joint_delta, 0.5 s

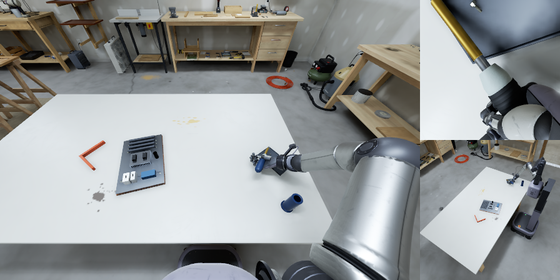R joints 114 40 1 89 -120 47 -136, 530 -216 825, 62 79 4, -12 15 -98, 0, tips 14 55 98, 18 60 105, 4 32 102, -11 49 102. Torso joints 736. Base. Head 0 50. Camera 129 -3 1405, 65 0 -76, 0 -100 0

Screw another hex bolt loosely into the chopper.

R535315388481407493668500t502512493i499493499m501496497r500501500 B500500500
